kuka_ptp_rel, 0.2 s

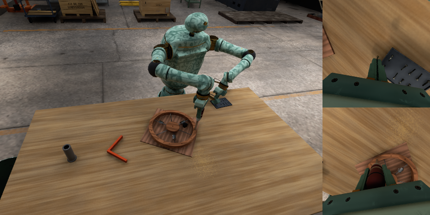R joints 114 41 -96 76 -116 104 -28, 630 -271 941, 9 6 -99, 50 -87 0, 35. L joints 103 30 -105 109 -110 66 -111, 468 37 803, 0 -33 -94, -15 93 -32, 2. Torso joints 212. Base. Camera 1128 -873 1631, -62 41 -66, 50 86 6

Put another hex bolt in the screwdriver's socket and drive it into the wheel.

R: GRIP(24.7)
L: PTP_REL {A1 -5.14, A2 1.59, A3 4.75, A4 -0.58, A5 0.81, A6 -5.36, A7 9.56}
L: GRIP(0.0)
